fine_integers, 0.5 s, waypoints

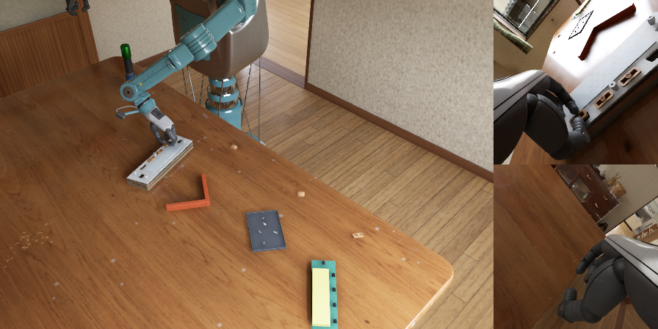R 431 -370 262, 0 0 -100, 97 26 0, 15, tips 17 26 107, 17 68 108, 6 43 74. L 522 329 28, -7 13 -99, 29 -95 -14, 2, tips 17 -34 106, 19 -57 108, 7 -45 66. Base. Camera 1206 1491 1044, -51 -57 -64, -74 68 -1
43124,-37045,26189,-19145,-24893,15,1519,1703,2553,10670,1704,6830,10782,634,4313,7371,52243,32885,2760,-29715,-4470,720,198,1739,-3393,10628,1886,-5723,10772,664,-4458,6557,0,0,0

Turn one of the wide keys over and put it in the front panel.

43122,-37044,26191,-19145,-24893,15,1531,1709,2504,10628,1666,6898,10759,636,4332,7322,52249,32894,2332,-29717,-4462,715,52,1723,-3607,10517,1941,-5404,10621,664,-4461,6546,0,0,0
